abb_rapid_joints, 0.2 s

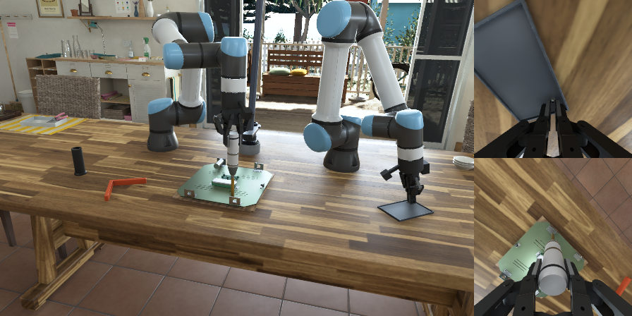R joints 35 24 77 101 90 -8, 524 66 997, 1 -1 -100, 68 -73 1, 35. L joints -53 2 146 156 99 52, 345 645 790, -5 20 -98, -96 -28 -1, 6. Camera 1522 347 1338, -90 -24 -37, -26 96 1
T_ROB_R: MoveAbsJ [34.9,24.2,76.6,100.7,90.3,-8.0], vmax, fine, tool0;
T_ROB_R: g_MoveTo 34.8;
T_ROB_L: MoveAbsJ [-53.4,2.4,146.5,156.4,99.3,52.0], vmax, fine, tool0;
T_ROB_L: g_MoveTo 6.4;

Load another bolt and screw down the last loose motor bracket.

T_ROB_R: MoveAbsJ [34.9,24.2,76.9,101.1,90.2,-8.0], vmax, fine, tool0;
T_ROB_R: g_MoveTo 22.9;
T_ROB_L: MoveAbsJ [-53.4,2.6,146.5,156.6,99.3,52.0], vmax, fine, tool0;
T_ROB_L: g_MoveTo 8.2;
